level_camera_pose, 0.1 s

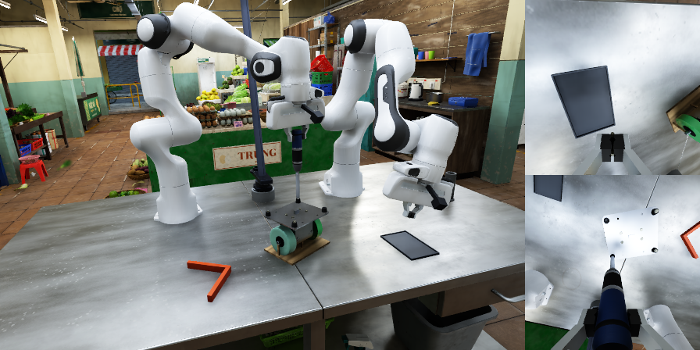R 96 206 1004, 1 100 -1, -84 0 -54, 31. L 411 425 886, -29 95 -8, -94 -30 -15, 3. Camera 541, -1 31 95, 100 5 0
R524551501501600499416500446031 L603606471471595492406470485003

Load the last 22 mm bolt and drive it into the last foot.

R524553501502600499416501446000 L602605472467594491411466471000
